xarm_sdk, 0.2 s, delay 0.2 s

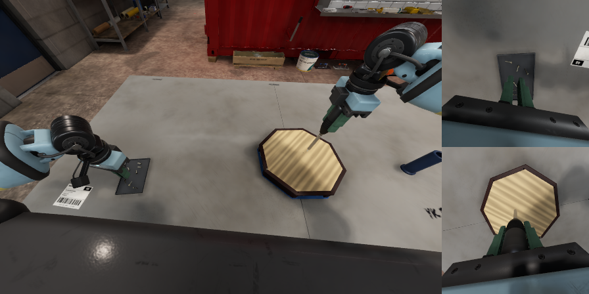R 545 -305 211, 0 -1 -100, -100 -1 0, 36. L 381 361 69, 0 -2 -100, 12 99 -2, 10. Base. Head 5 54. Camera 188 6 538, 58 5 -81, 9 -100 0
right.set_servo_cartesian([545.3, -305.3, 210.8, -179.8, -0.4, -89.6])
right.set_gripper_position(282)
left.set_servo_cartesian([381.2, 361.2, 69.4, -178.8, 0.1, 173.0])
left.set_gripper_position(78)
base.move(0.0, 0.0, 0.0)
head.move(4.9, 54.1)

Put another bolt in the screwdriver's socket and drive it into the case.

right.set_servo_cartesian([545.6, -305.2, 210.4, -179.8, -0.5, -89.6])
right.set_gripper_position(0)
left.set_servo_cartesian([380.9, 363.8, 67.4, -179.7, 0.0, 171.8])
base.move(0.0, -0.2, 0.0)
